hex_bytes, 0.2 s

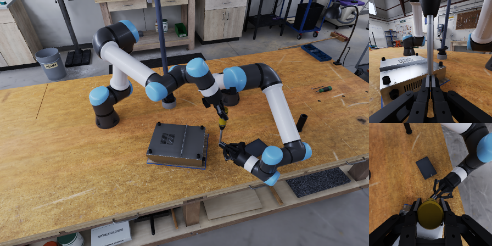R 168 686 784, 47 88 3, 5 1 -100, 36. L 185 893 769, -71 0 70, 70 0 71, 2. Camera 999, -1 69 73, 100 2 0

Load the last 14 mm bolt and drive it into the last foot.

80E8037F5800800800B16800800800800800800FFF
